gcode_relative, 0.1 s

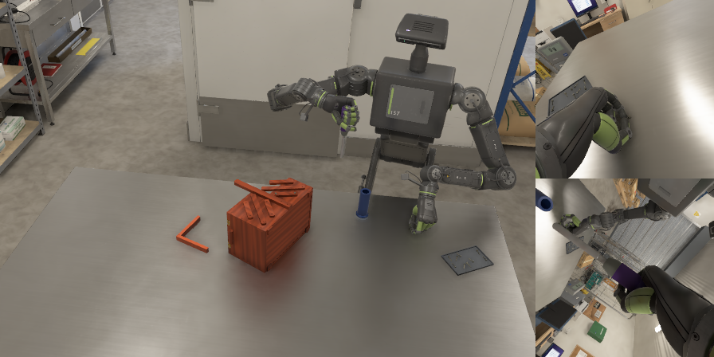R 470 -141 1169, 74 65 -18, -67 73 -14, 0, tips 36 63 103, 20 36 71, 6 34 70, -9 31 65, -21 38 55. L 428 112 754, 15 -25 -96, -92 -38 -5, 0, tips 18 -40 104, 20 -53 106, 7 -45 63, -10 -43 56, -22 -42 51. Base. Camera 1996 96 2090, -76 -27 -60, -34 94 1

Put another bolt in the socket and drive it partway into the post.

T1 G91 G1 X1.6 Y6.4 Z-0.3 A0.2 B0.2 C0.0 S0.0
T2 G91 G1 X0.0 Y0.0 Z2.1
